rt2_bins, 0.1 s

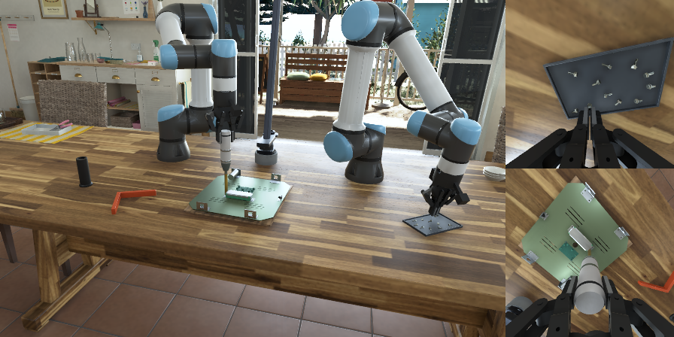R 407 -46 991, 1 0 -100, 68 -73 1, 35. L 357 631 797, -18 -8 -98, 43 -90 0, 2. Camera 1522 347 1338, -90 -24 -37, -26 96 1

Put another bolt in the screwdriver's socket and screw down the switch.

0 128 128 130 128 128 128 187 128 127 134 126 128 126 255
